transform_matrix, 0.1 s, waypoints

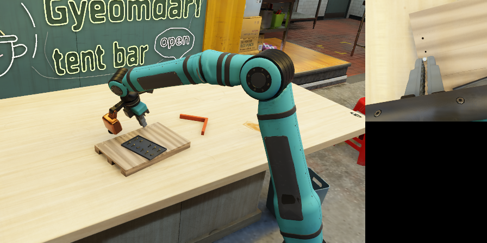R 782 149 58, 6 -43 -90, -99 -11 -1, 6. Base. Camera -257 784 725, 68 -56 -47, -60 -80 7
matrix: 0.098 -0.994 0.056 0.782 -0.897 -0.113 -0.427 0.149 0.430 -0.008 -0.903 0.058; gripper: 0.006
base: 0.000 0.000 0.000

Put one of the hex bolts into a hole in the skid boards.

matrix: 0.099 -0.994 0.056 0.782 -0.895 -0.113 -0.432 0.149 0.435 -0.008 -0.900 0.056; gripper: 0.000
base: 0.000 -0.001 0.000
